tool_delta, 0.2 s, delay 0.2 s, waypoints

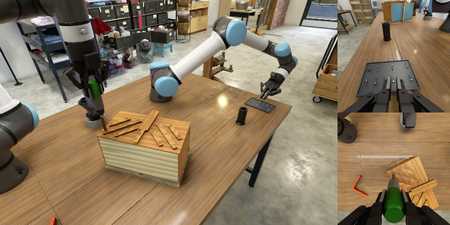R -239 269 529, 0 100 1, 69 -1 72, 31. L 554 576 995, -67 53 -53, -62 0 79, 10. Camera 619, -1 57 82, 100 3 0

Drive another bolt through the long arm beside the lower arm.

R500500506501499500490 L501500500499500501500
